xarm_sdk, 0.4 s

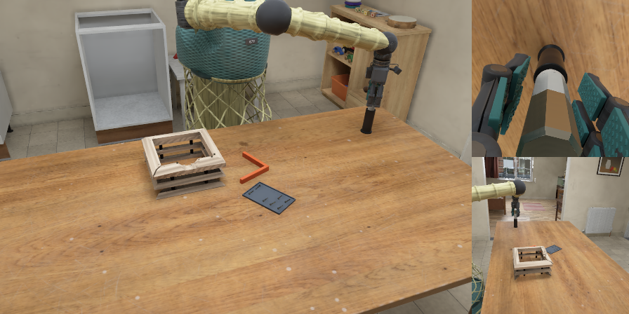R 643 328 148, -1 2 -100, 75 -66 -1, 50. Base. Camera 1705 -862 816, -74 39 -54, 46 89 1
arm.set_servo_cartesian([643.5, 327.5, 147.9, -179.2, -0.4, 48.8])
arm.set_gripper_position(383)
base.move(0.0, 0.0, 0.0)

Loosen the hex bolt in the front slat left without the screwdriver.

arm.set_servo_cartesian([643.5, 328.4, 169.6, -179.1, -0.5, 48.8])
